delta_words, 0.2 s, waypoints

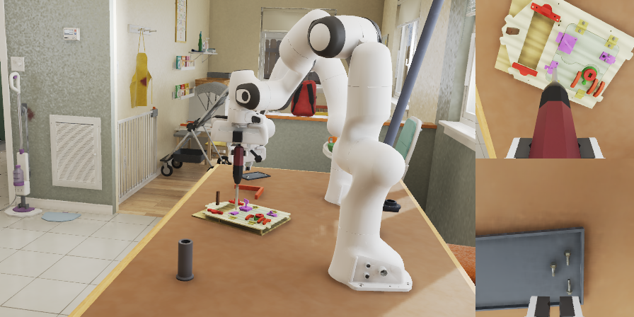R 67 542 2250, 0 100 0, -84 0 -54, 8. L 18 335 1629, 0 100 2, 99 1 -16, 34. Camera 590, 1 22 98, 100 -4 0

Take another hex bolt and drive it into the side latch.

R down 2 tipaway 0 open 10 L up 1 close 34
